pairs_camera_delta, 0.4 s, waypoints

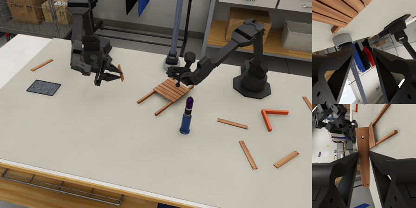R -172 -140 1196, 90 16 41, -36 81 47, 20. L 78 -162 1282, -45 -25 86, -85 -19 -50, 34. Camera 887, 4 -73 -69

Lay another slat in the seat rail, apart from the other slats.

R: position x=+55 y=-18 z=+17 rotation rx=+8.2 ry=+13.2 rz=+1.0 grip=-4 | L: position x=-4 y=-7 z=-8 rotation rx=+0.9 ry=-13.4 rz=+6.8
